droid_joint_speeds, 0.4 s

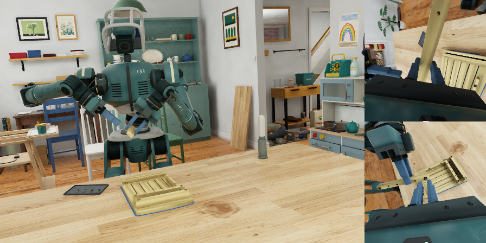R joints 85 37 -79 85 -63 65 -48, 526 -45 268, 0 70 -71, 100 0 0, 12. L joints 43 10 -24 98 68 -100 51, 471 5 223, 0 -70 -71, 1 71 -70, 27. Torso joints 382. Base. Camera 1741 64 447, -98 11 -16, 12 99 -8

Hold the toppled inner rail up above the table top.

[-0.01, -0.02, 0.00, -0.01, -0.01, -0.01, 0.00, 0.89, 0.02, 0.00, 0.01, 0.00, 0.01, -0.01, 0.01, 1.00, 0.000, 0.000, 0.000, 0.000]
